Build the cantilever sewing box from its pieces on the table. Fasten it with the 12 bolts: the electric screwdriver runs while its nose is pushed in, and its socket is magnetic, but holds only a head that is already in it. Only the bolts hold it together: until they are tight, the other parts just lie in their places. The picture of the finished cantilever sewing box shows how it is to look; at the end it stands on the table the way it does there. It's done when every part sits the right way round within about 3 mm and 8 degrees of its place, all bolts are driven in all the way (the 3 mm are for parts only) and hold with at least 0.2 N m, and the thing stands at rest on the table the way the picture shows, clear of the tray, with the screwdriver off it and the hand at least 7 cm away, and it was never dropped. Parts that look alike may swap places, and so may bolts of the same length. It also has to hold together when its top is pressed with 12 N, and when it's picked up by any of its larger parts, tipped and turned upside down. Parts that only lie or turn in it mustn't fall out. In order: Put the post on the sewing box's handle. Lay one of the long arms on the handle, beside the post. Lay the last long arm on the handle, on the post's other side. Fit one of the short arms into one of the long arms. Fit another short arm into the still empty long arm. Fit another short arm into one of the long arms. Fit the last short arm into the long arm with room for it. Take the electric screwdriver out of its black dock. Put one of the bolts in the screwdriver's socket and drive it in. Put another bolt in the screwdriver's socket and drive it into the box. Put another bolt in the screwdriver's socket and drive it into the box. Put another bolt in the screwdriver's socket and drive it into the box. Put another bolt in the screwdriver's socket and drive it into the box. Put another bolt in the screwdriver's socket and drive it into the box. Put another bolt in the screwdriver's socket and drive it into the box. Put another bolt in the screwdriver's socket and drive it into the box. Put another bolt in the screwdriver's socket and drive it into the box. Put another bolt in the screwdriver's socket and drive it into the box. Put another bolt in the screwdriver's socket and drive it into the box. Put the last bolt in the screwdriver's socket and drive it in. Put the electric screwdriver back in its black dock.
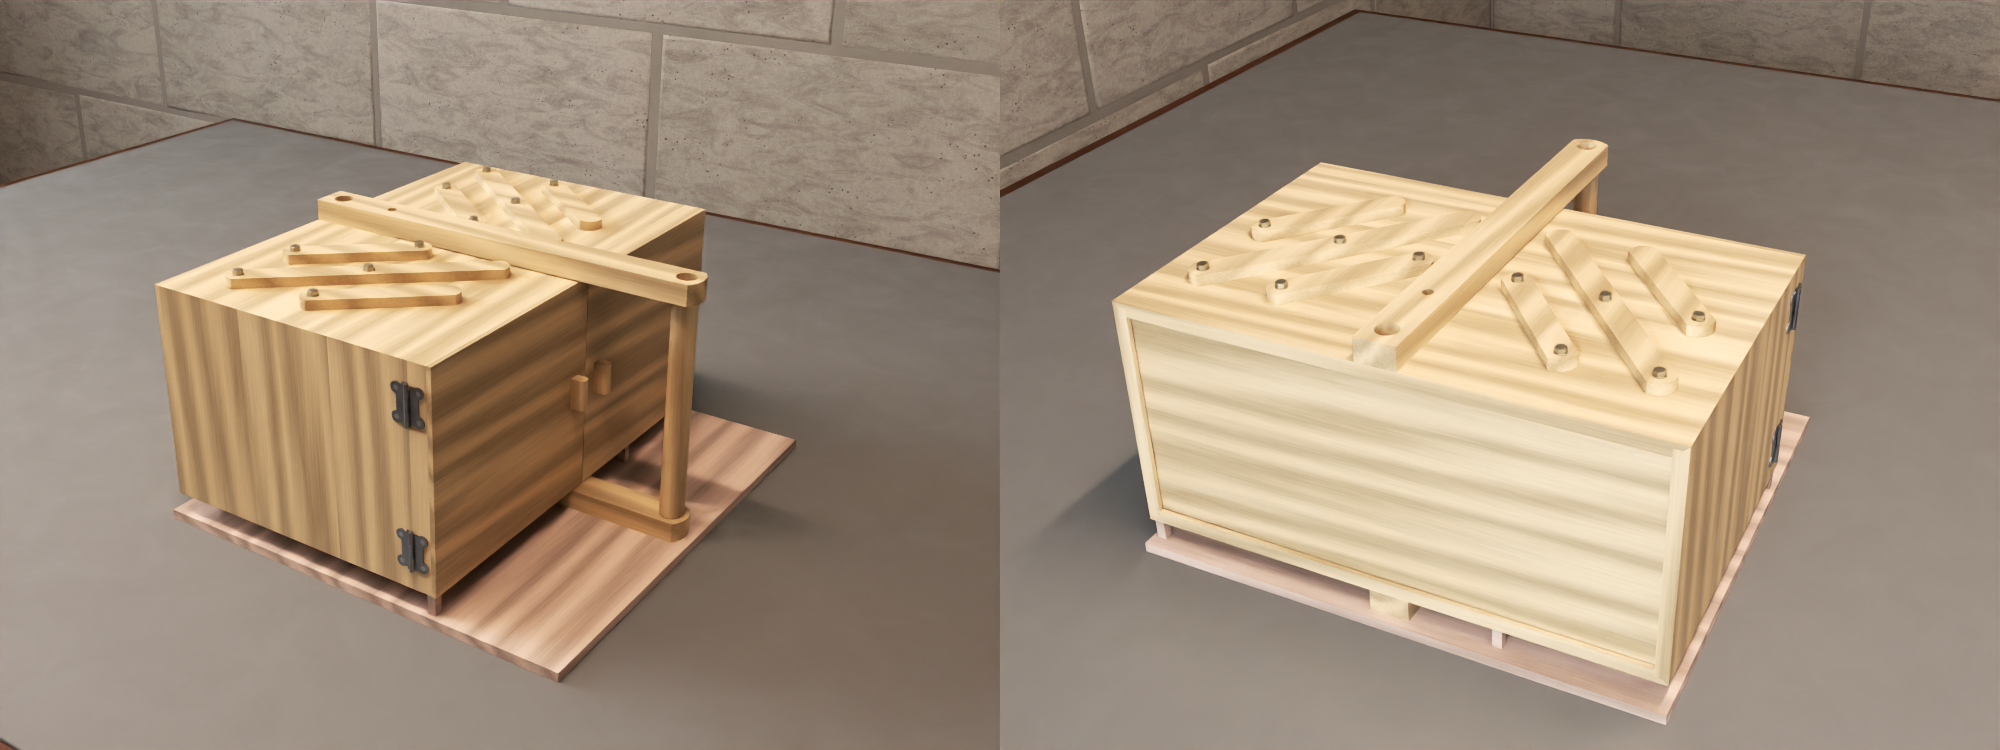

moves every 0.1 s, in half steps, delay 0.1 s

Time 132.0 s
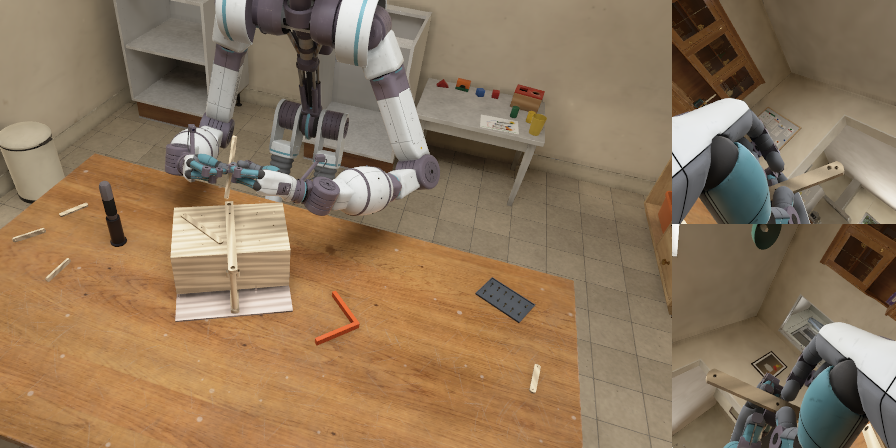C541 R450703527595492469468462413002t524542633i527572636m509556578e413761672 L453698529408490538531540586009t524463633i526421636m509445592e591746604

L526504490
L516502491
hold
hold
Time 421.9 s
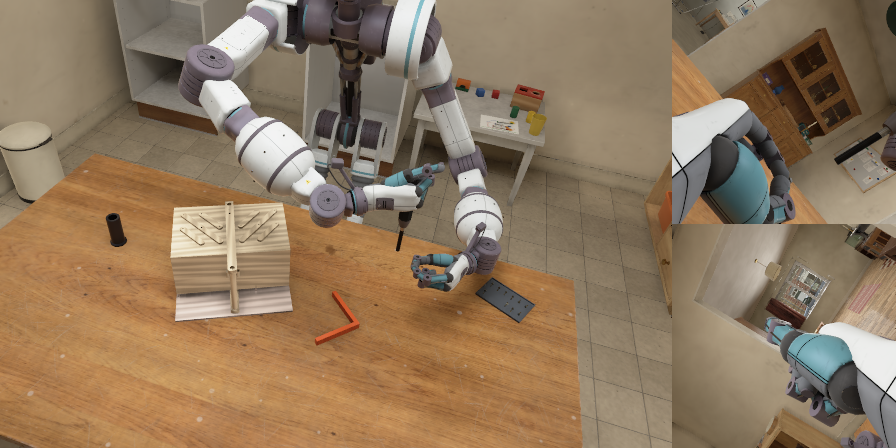C541 R570671498565490575575493434000t586616598i532553585m507545571e436646546 L573739486400498505505505600000t524449633i528435636m509445583e638746622

L568532517496502459500
L568532517497502461500
L568528517495504462500
L568530517494504460500
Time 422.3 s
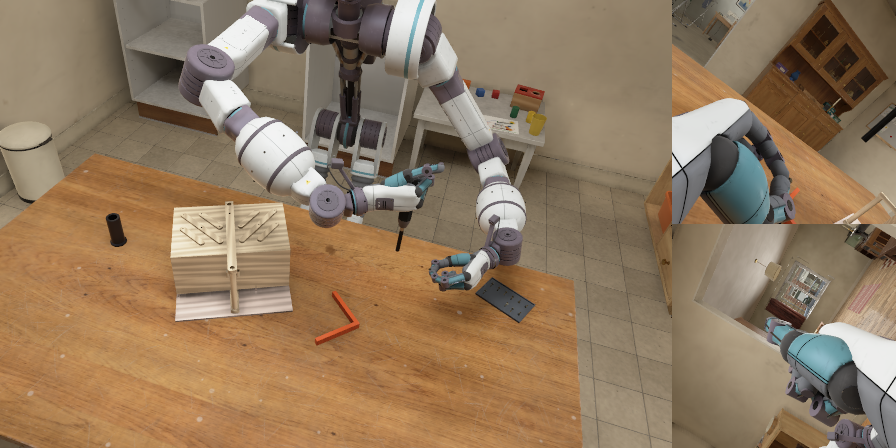C541 R570671498565490575575493434000t586616598i532553585m507545571e436646546 L587747489404526506508507599000t524449633i528435636m509445583e653735625

L566532517496502459500
L565532520496502459500
L565532522495502462500e551442516
L565532522495502462500
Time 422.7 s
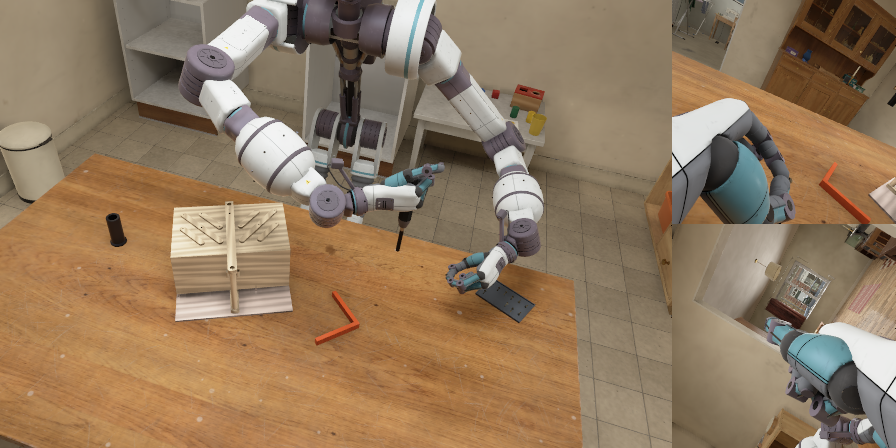C541 R570671498565490575575493434000t586616598i532553585m507545571e436646546 L601755493415552506512508599000t524449633i528435636m509445583e664724628

L567532519496502459500
L565532520496502459500
L565532520496502459500
L563532520497502461500
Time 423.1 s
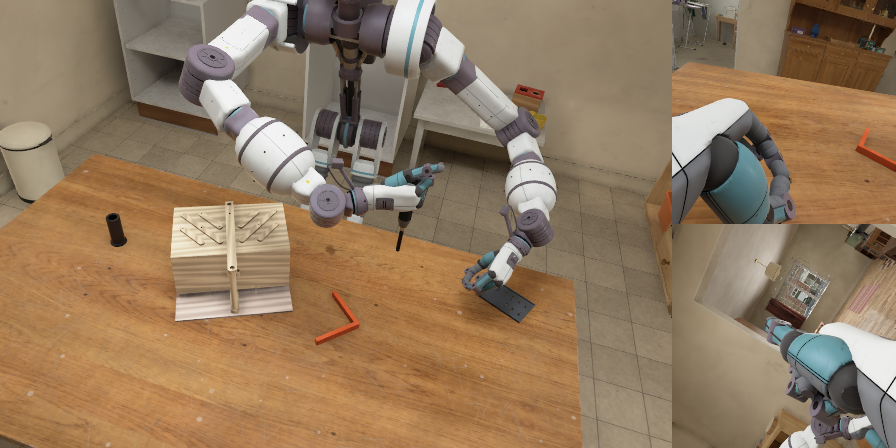C541 R570671498565490575575493434000t586616598i532553585m507545571e436646546 L616762497433574505515508599000t524449633i528435636m509445583e673713631

L562530519494504460500
L562532519494504460500
L562534519496502459500
L560536519497502461500
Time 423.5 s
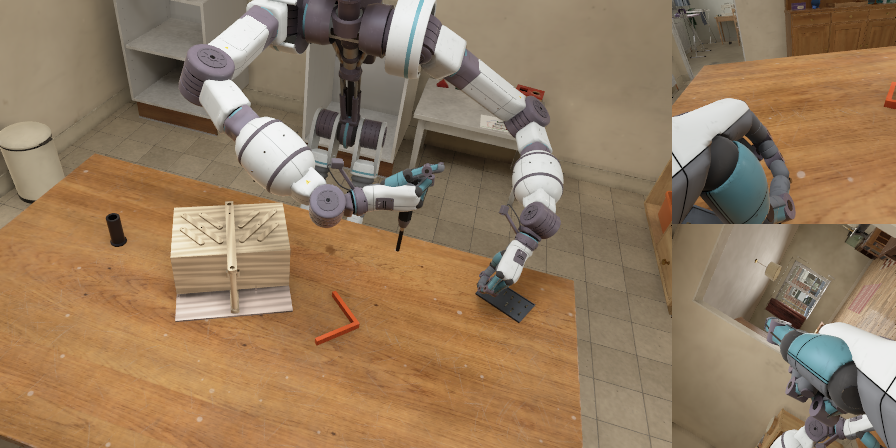C541 R570671498565490575575493434000t586616598i532553585m507545571e436646546 L630770501456590502519507598000t524449633i528435636m509445583e679704635

L557536516495502464500
L552536513496502466500
L541534510496500474500
L528532508499500482500
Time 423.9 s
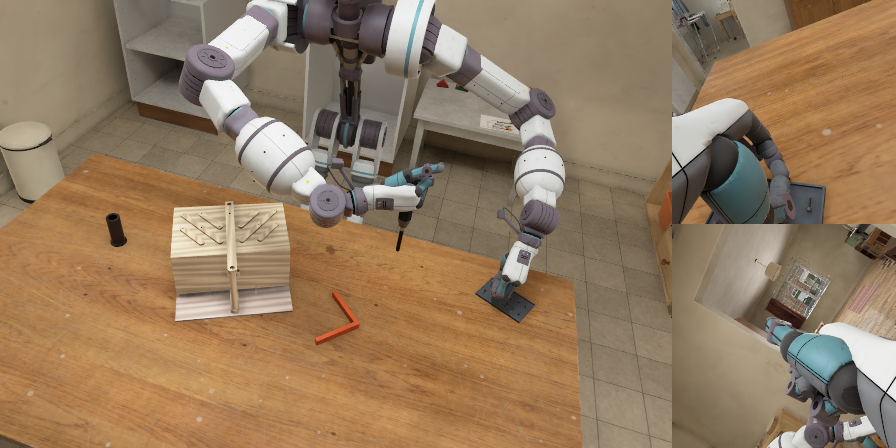C541 R570671498565490575575493434000t586616598i532553585m507545571e436646546 L643778504480598500522504598000t524449633i528435636m509445583e681699637

L514526506498500488500
L505516503
hold
L500502500
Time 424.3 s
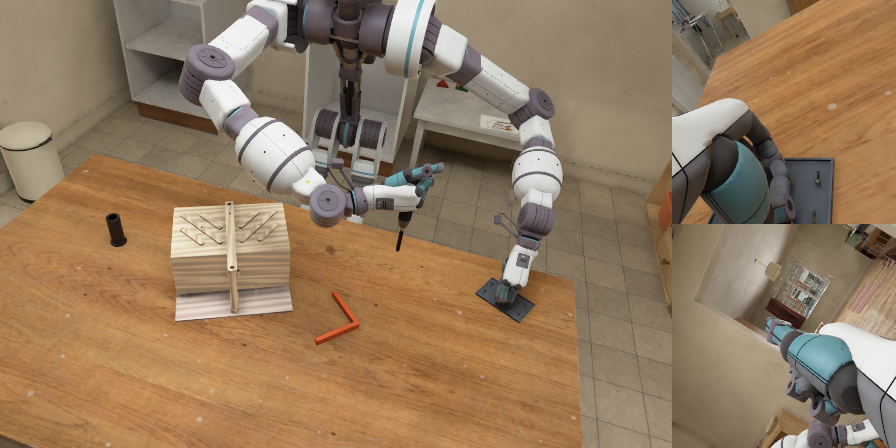C541 R570671498565490575575493434000t586616598i532553585m507545571e436646546 L647783505489599499522504597000t524449633i528435636m509445583e681700638

hold
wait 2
Lt500499499i500502498
Lt500499500i500501500
Lt500501500i500499500
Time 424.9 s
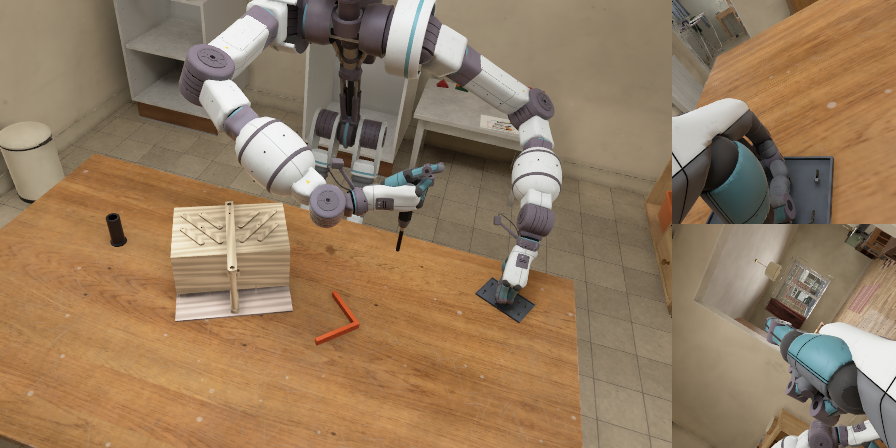C541 R570671498565490575575493434000t586616598i532553585m507545571e436646546 L647784505489599499522504597000t524449633i528435636m509445583e681700638

hold
Lt500502500i500498500
Lt500502500
Lt500505500i499495500m500500502
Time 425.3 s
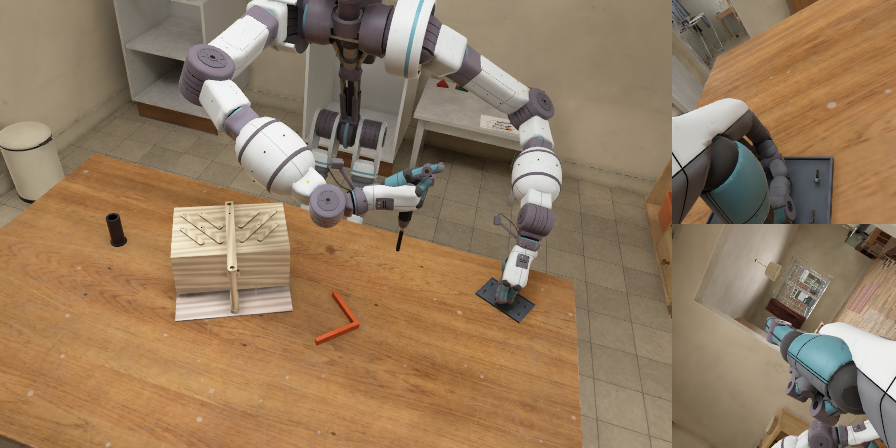C541 R570671498565490575575493434000t586616598i532553585m507545571e436646546 L647783505489599499522504597000t524450633i528434636m509445583e681700638

Lt500505500i499494500m500501506
Lt500503500m500500507
Lm500500507
hold
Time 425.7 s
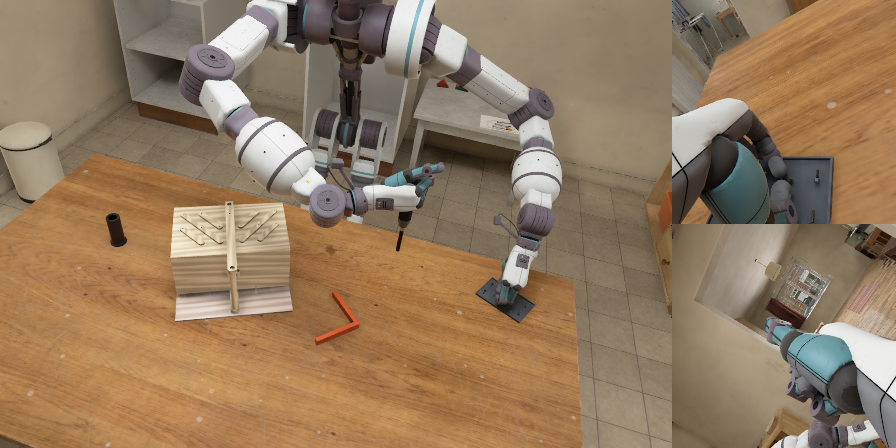C541 R570671498565490575575493434000t586616598i532553585m507545571e436646546 L647783505489599499522504597000t524455633i527428636m509446588e681700638

Li500500499m499500503
L500498500
L500494500
L500490500
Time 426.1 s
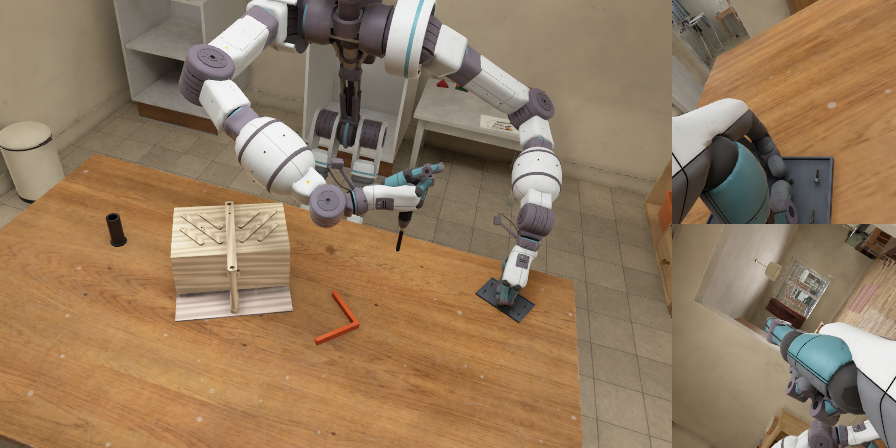C541 R570671498565490575575493434000t586616598i532553585m507545571e436646546 L647783505489599499522504597000t524455633i527428635m508446592e681700638

L504484501t500498499i500502499m500500499
L511480501t501496498i501504498m501500496
L517476501
L519476500m500500496
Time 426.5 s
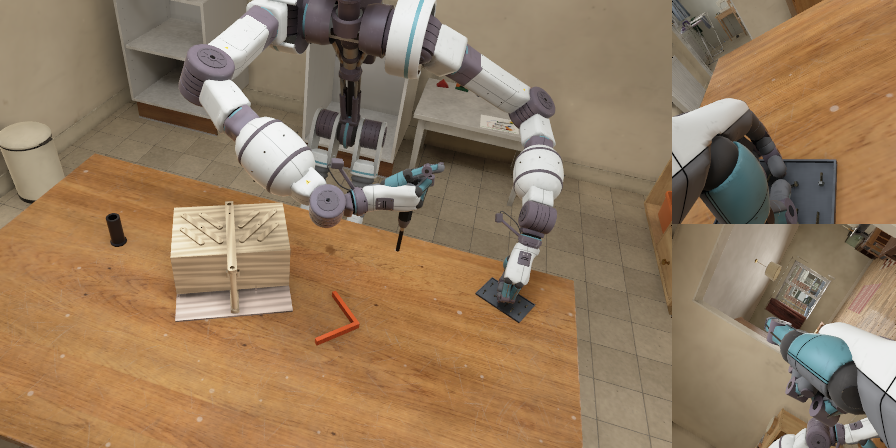C541 R570671498565490575575493434000t586616598i532553585m507545571e436646546 L648780505489599499522504597000t524454632i527429634m508446591e681698639

L515480502t500498500i500501500m500500496
L511488501m500500496
L504494499t499503502i499498502m500500504
L502498499t499503502m500500507
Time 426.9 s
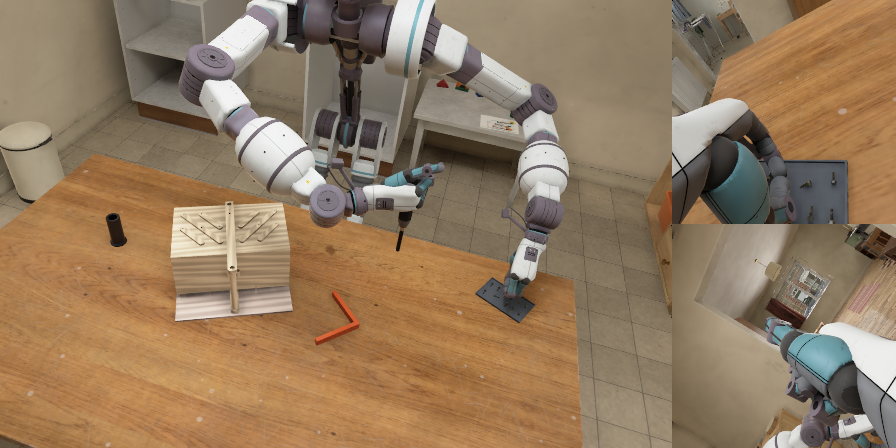C541 R570671498565490575575493434000t586616598i532553585m507545571e436646546 L651776505489599499522504597000t525451632i528432633m509446586e682696640

hold
hold
hold
hold
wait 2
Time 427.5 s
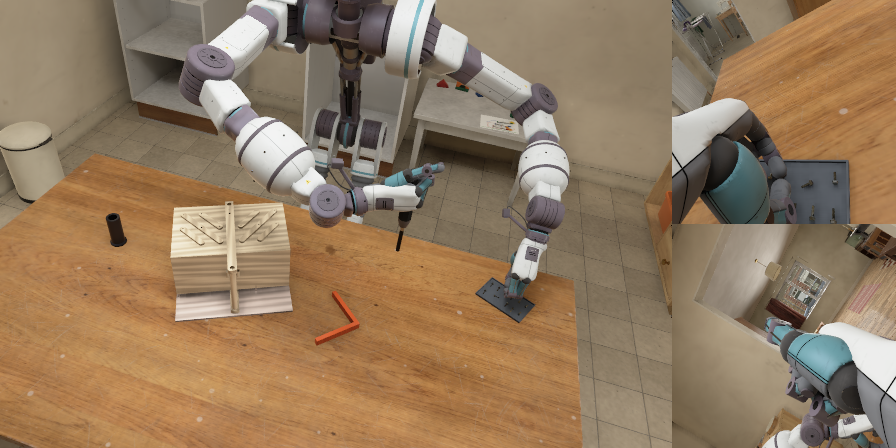C541 R570671498565490575575493434000t586616598i532553585m507545571e436646546 L651776505489599499522504597000t524454633i527430635m509446592e683696640

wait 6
L500500500500502500500
L500502500500508500500
L499502498500514500500
L499504496500522500500
L496506495500528500500
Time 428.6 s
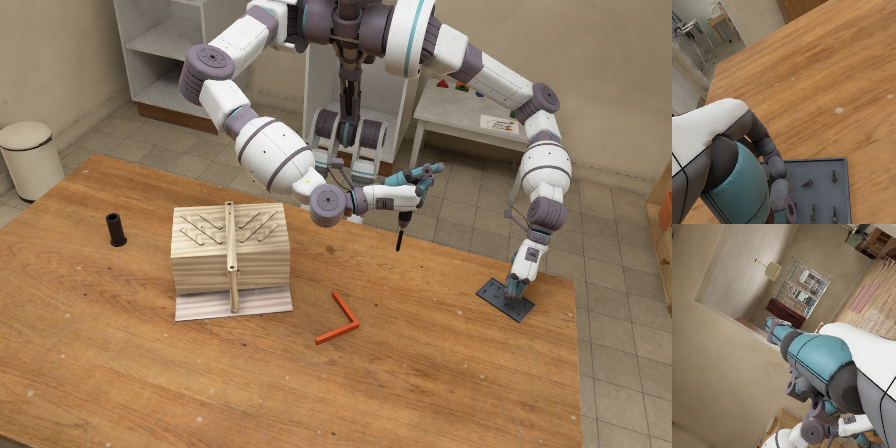C541 R570671498565490575575493434000t586616598i532553585m507545571e436646546 L651777505489599499529504596000t524454633i527430635m509446592e683695638

L496506495500530500500
L496506495500526500500
L499504496501520502500
L499502498501512502500
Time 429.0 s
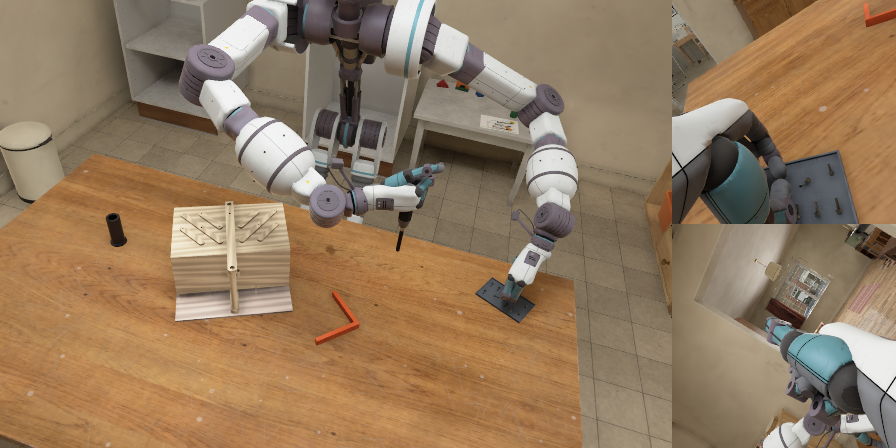C541 R570671498565490575575493434000t586616598i532553585m507545571e436646546 L650778504489599501547504588000t524454633i527430635m509446592e684693633

hold
hold
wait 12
L498502501500496500500
L494504502500492500500e505492503
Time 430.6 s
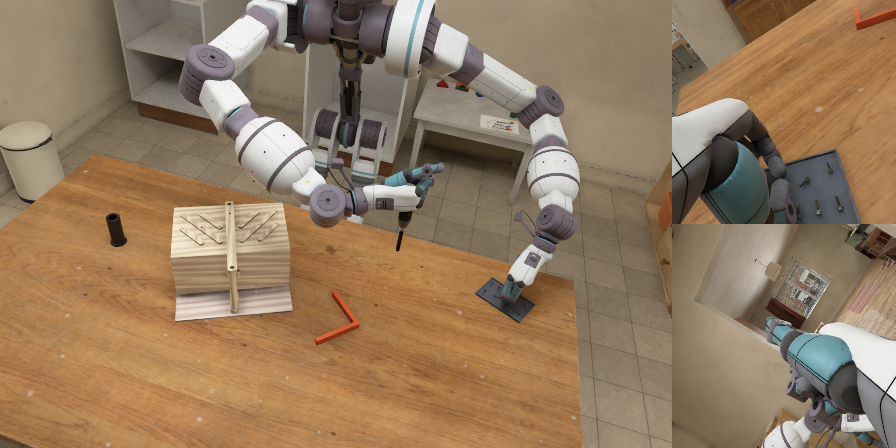C541 R570671498565490575575493434000t586616598i532553585m507545571e436646546 L651778504489599502550504587000t524454633i527430635m509446592e684694631

L489510505500484500500
L487512506500478500500
L487514504500474500500
L487516506500476500500
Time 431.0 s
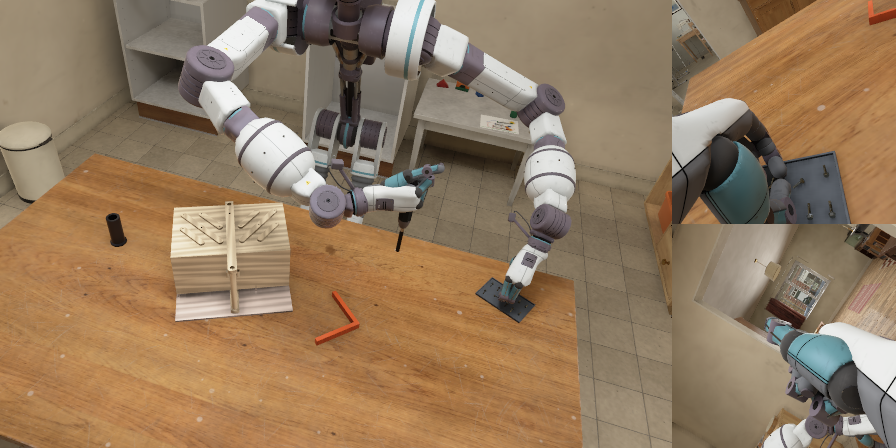C541 R570671498565490575575493434000t586616598i532553585m507545571e436646545 L649780504488599501541504591000t524454633i527430635m509446592e685693633

L489518505499480498500
L490516503499486498500
L496514501
L498510501500498500500
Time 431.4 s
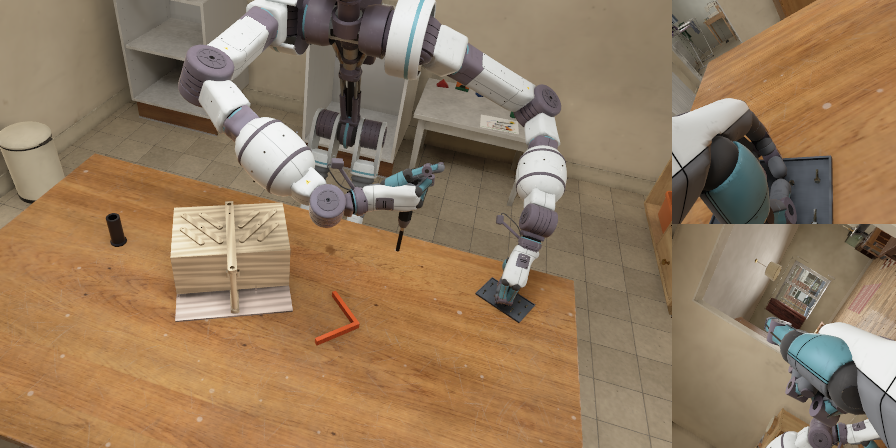C541 R570671498565490575575493434000t586616598i532553585m507545571e436646546 L647783505489599500527503596000t524454633i527430635m509446592e683695636

L500506500
L500506500
hold
L501506502t501500500
